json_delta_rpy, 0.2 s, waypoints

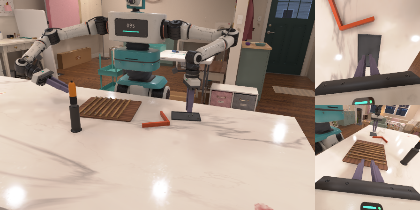R 450 -231 97, -22 87 -44, 97 24 0, 25. L 350 404 46, 0 1 -100, -90 -44 0, 14. Base. Camera 1454 561 495, -89 -26 -37, -30 95 4

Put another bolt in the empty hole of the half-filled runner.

{"right": {"position": {"x": 0.1, "y": 0.0, "z": -0.1}}, "left": {"position": {"x": -2.1, "y": -1.2, "z": 3.0}, "rotation": {"roll": 0.5, "pitch": 0.1, "yaw": -19.5}}}
